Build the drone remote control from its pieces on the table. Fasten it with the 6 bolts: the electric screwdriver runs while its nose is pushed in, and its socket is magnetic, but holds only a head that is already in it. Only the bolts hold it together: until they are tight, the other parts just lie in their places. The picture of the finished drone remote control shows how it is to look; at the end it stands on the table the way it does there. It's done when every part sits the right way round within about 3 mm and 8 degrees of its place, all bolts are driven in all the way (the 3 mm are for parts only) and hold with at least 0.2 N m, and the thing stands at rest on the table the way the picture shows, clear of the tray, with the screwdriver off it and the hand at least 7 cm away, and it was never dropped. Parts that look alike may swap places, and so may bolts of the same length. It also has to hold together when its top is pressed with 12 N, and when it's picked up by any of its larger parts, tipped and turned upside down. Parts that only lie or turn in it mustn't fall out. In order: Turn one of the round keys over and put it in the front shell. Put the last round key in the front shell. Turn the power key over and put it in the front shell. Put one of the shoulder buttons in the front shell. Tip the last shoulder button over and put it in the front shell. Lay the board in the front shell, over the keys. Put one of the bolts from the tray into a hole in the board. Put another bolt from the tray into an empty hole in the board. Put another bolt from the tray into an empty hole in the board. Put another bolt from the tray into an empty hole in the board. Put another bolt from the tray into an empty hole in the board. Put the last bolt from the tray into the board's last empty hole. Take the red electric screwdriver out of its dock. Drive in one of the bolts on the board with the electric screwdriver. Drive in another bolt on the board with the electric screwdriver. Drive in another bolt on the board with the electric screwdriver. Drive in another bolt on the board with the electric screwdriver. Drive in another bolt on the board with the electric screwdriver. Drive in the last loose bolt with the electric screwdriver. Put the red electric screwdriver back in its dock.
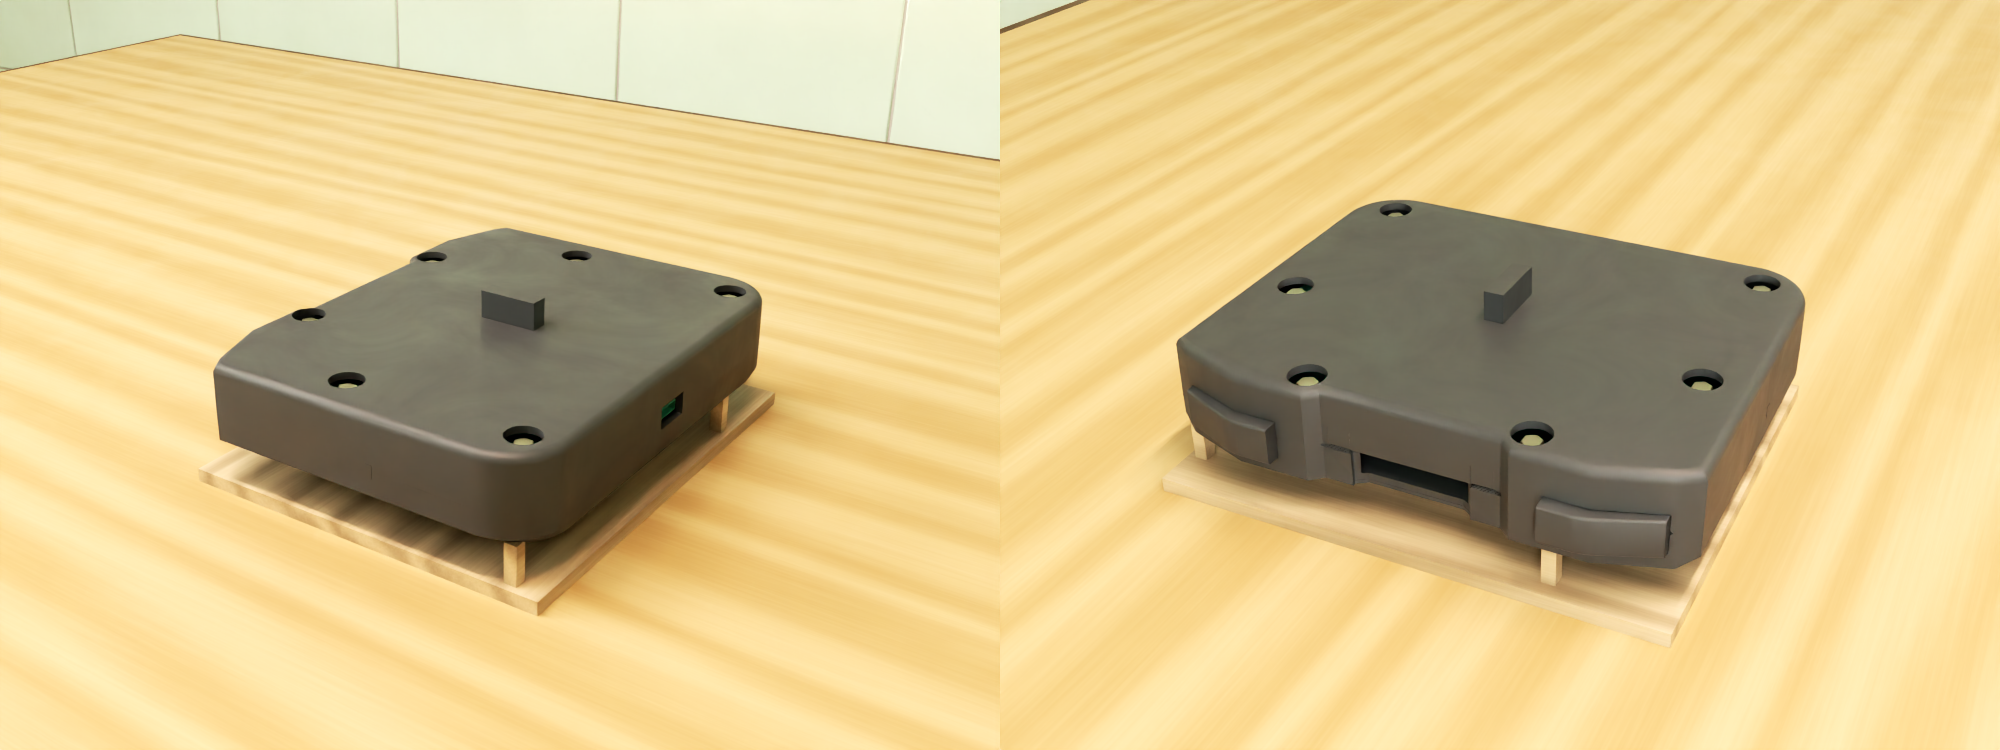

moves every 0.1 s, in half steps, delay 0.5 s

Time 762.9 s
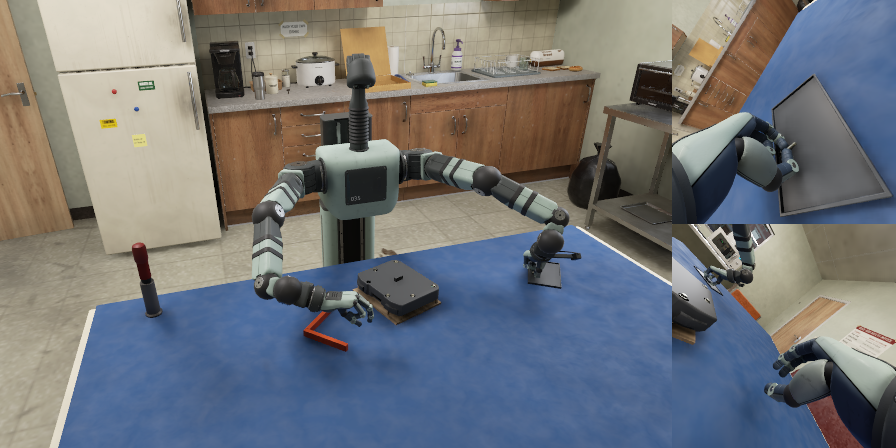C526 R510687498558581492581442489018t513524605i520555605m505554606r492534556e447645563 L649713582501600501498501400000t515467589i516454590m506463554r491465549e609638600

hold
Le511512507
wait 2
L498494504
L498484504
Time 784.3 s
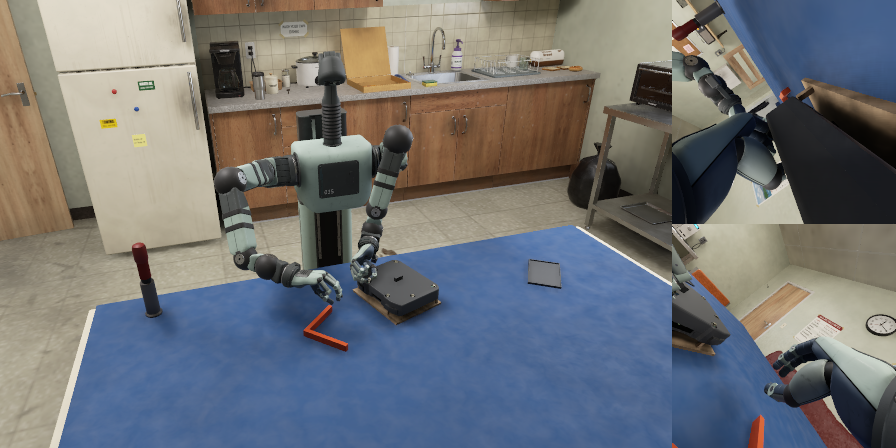C526 R492687522562573471566431469018t513524605i520555605m505554606r492534556e419626582 L517696555539535415591500542000t515466590i516454592m505463557r491465551e542607612

Lt500507500r500501503
Li500499500m500500502r500501503
L502492502i500501500m500500502
L502480502502500500500t501503500i500499500r500500502
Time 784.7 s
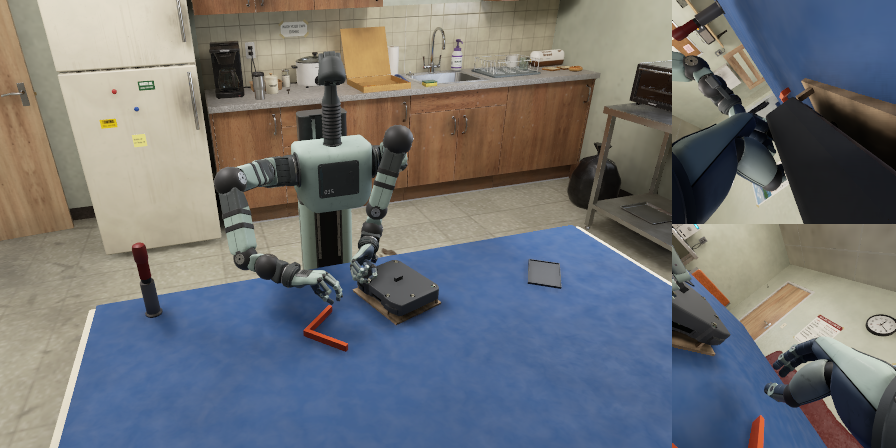C526 R492687522562573471566431469018t513524605i520555605m505554606r492534556e419626582 L517696555539535415591500542000t515468590i515452592m505463558r491465551e543607612

L500468502510500505500t500499500i500499500m500500502
L500458502519498510500t500499500e545458529
L502452502527500513500
L502448500531500513500t500501500i500499500
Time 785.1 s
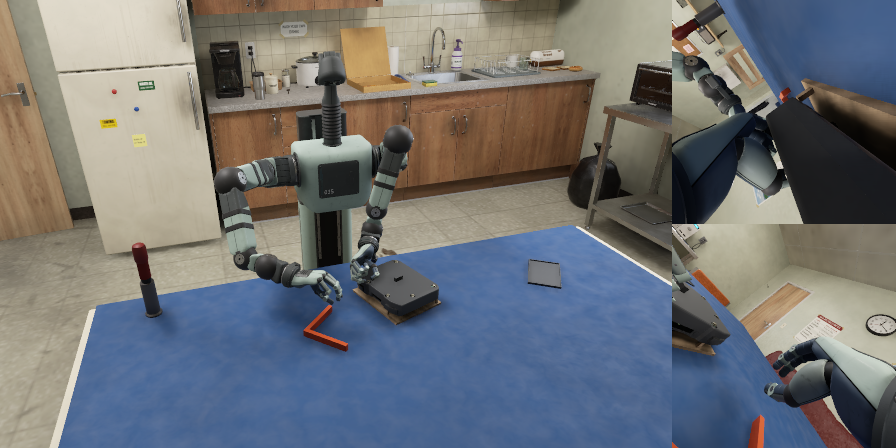C526 R492687522562573471566431469018t513524605i520555605m505554606r492534556e419626582 L517696555539535415591500542008t514475590i515447592m505463559r491466554e543607612

L500452500527500513500t500501500
L502464500521500510500
L502480500513500507500
hold
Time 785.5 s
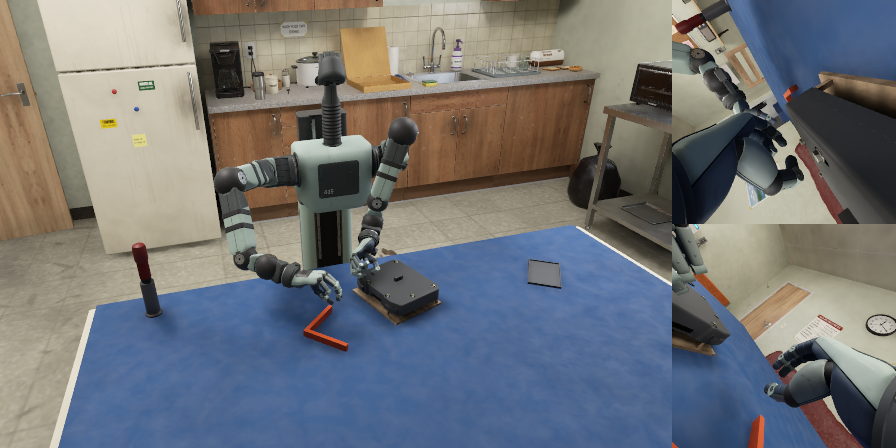C526 R492687522562573471566431469018t513524605i520555605m505554606r492534556e419626582 L517690555538543418591500542009t515476590i515446592m505463562r491466556e548601616

hold
L500498502
hold
hold
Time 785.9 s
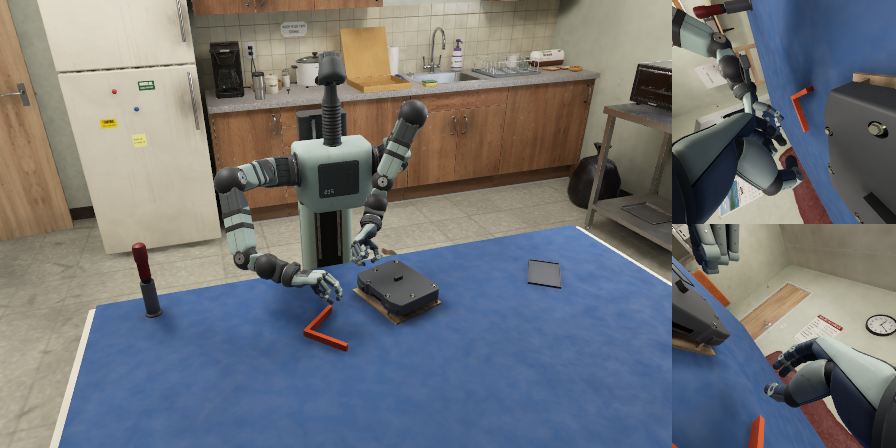C526 R492687522562573471566431469018t513524605i520555605m505554606r492534556e419626582 L517681555533562429591500542010t515476590i515445592m505463562r491466556e555591625

hold
hold
hold
hold
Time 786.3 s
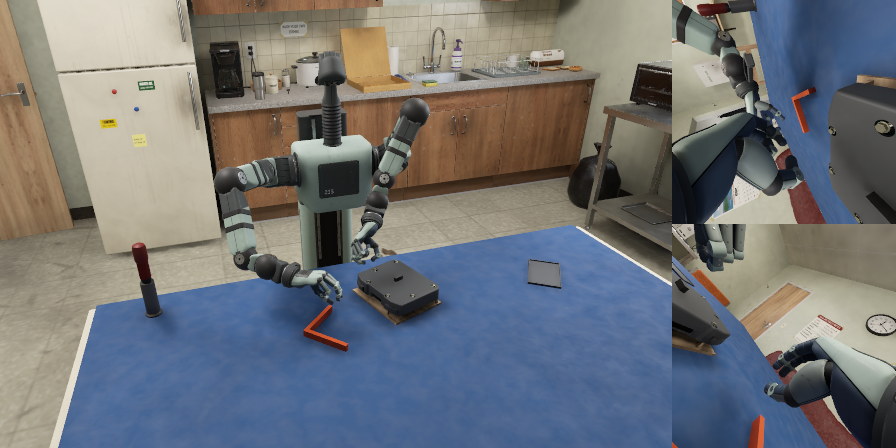C526 R492687522562573471566431469018t513524605i520555605m505554606r492534556e419626582 L517681555532564430591500542010t515476590i515445592m505463562r491466556e556591626

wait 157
R502488502
R502472502
R493458509502502502500
R480450518503506508500
R463446529506508517500
R450442537512510523500
R441438545515514528500
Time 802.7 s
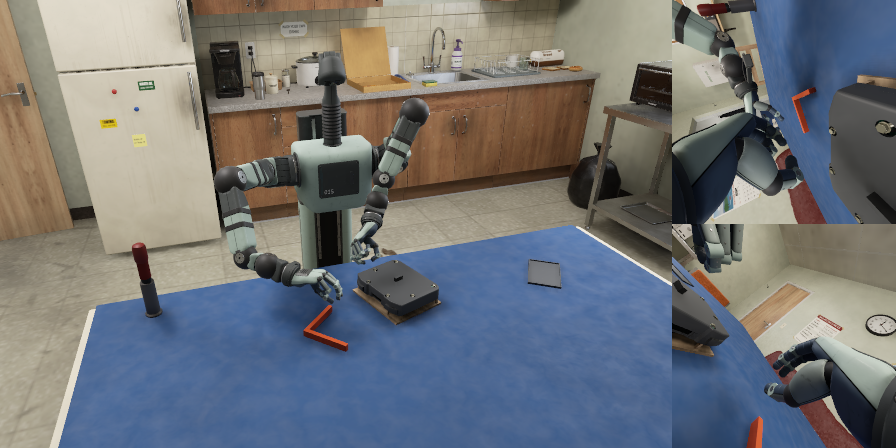C526 R492685522562573471566431469018t513524605i520555605m505554606r492534556e419625582 L517681555532564430591500542010t515476590i515445592m505463562r491466556e556591626

R439436546517514528500
R439436544517514528500
R440440542518514526500
R440440542518514526500
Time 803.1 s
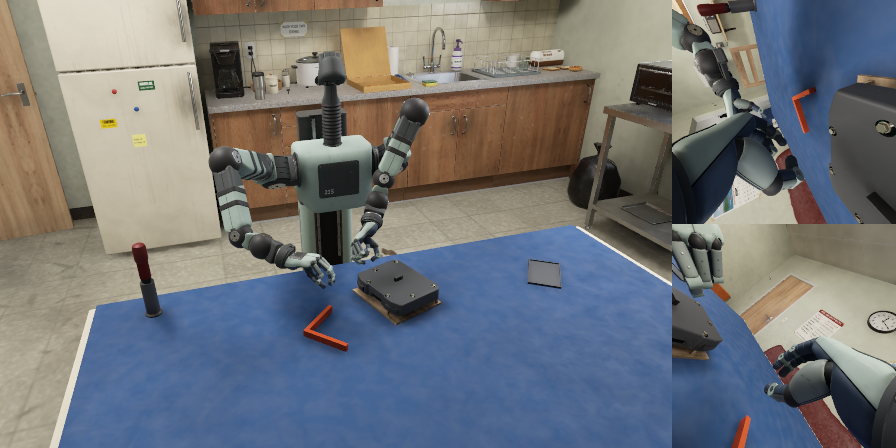C526 R485675526554579471570439463018t513524605i520555605m505554606r492534556e416612588 L517681555532564430591500542010t515476590i515445592m505463562r491466556e556591626

R437438546518512526500e532442583
R437440548518512524500e584442566
R437444546518512522500e620450544
R439448544518512522500e610470527
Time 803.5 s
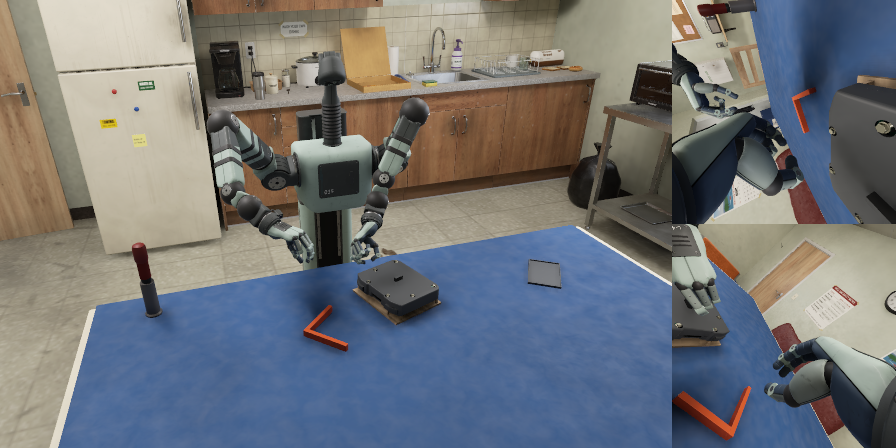C526 R471662535534591477575459448018t513524605i520555605m505554606r492534556e414591607 L517681555532564430591500542010t515476590i515445592m505463562r491466556e556591626

R437454544518510520500e579486518
R437466544515508515500e547494511
R442482541511504511500e524498504
R457500532507502507500e513502495
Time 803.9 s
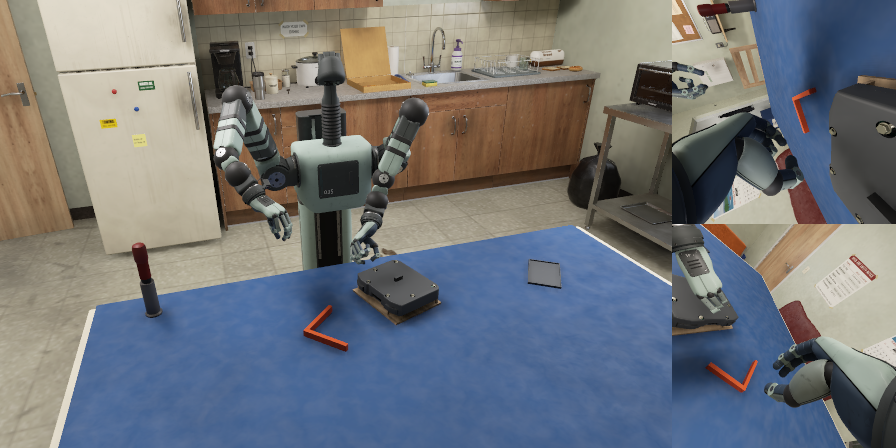C526 R456649546516598487574480436018t513524605i520555605m505554606r492534556e423577625 L517680555533564430591500542010t515476590i515445592m505463562r491466556e556591626

R476512518
R491514509e505504486
hold
hold
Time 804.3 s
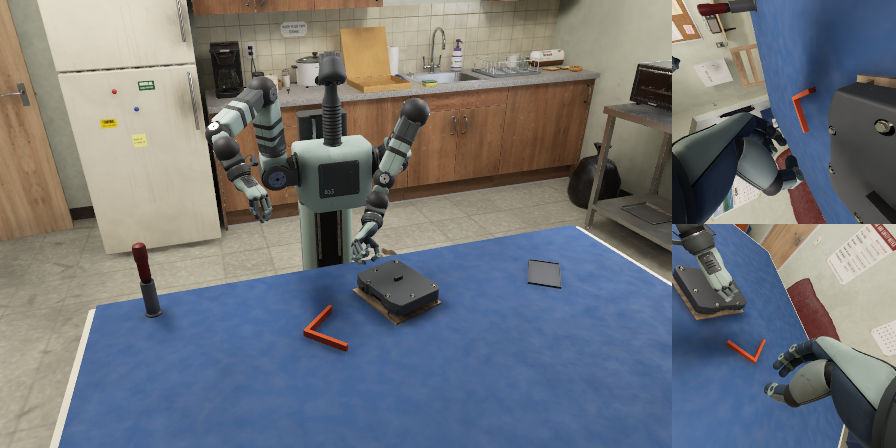C526 R442641555502600497571497429018t513524605i520555605m505554606r492534556e440572631 L517681555532564430591500542010t515476590i515445592m505463562r491466556e556591626

R502498502
hold
hold
hold
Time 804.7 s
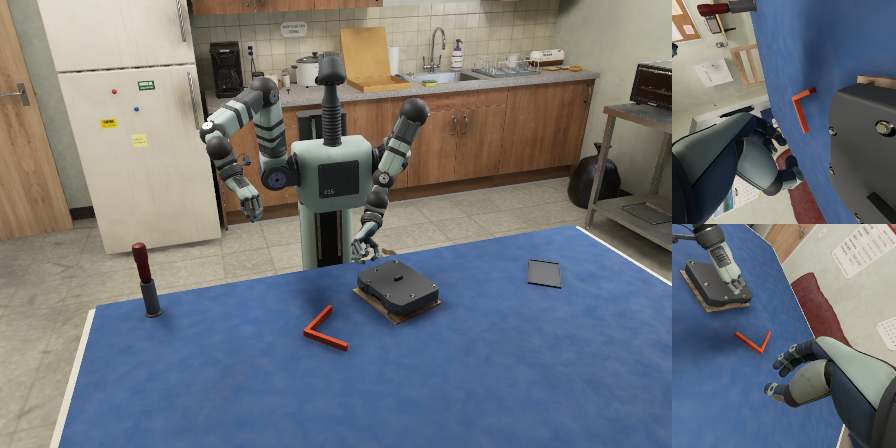C526 R436643559500600500570500429018t513524605i520555605m505554606r492534556e442573630 L517681555532564430591500542010t515476590i515445592m505463562r491466556e556591626

Lt500500501i500499501m500500501
Lt500503505i499494507m500500507r500501502
Lt500515513i498482513m499492526r500502516
Lt499527513i501472511m498469539r499484539
Lt499529508i503474505m498450535r498456544
Lt499521501i502484500m499454519r498444530
Lt499511499i503493499m500475504r499456510
Lm501489500r500482500
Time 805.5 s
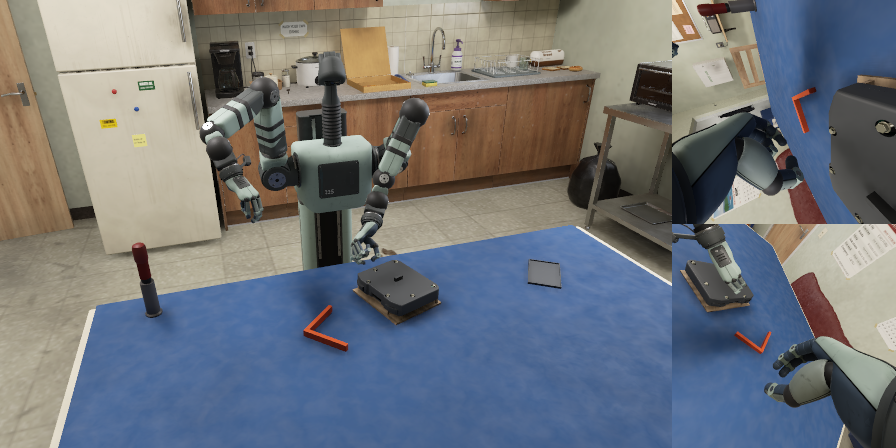C526 R436643559500600500570500429018t513524605i520555605m505554606r492534556e442573630 L517681555532564430591500542011t515477592i515443594m505463564r491466556e556591626

Lr500492499
Lm500497500
Lr500497499
hold
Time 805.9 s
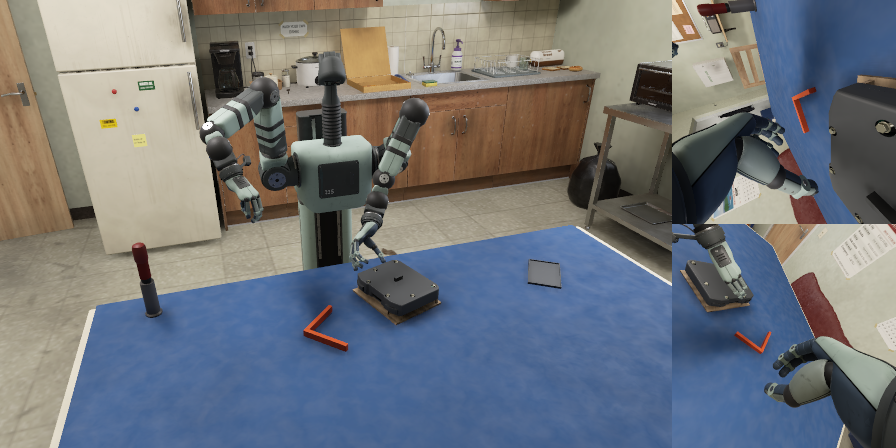C526 R436643559500600500570500429018t513524605i520555605m505554606r492534556e442573630 L517681555532564430591500542076t514506604i516413605m503421606r490432603e556591626

B499495500
B498487500
B497479500
B495472500
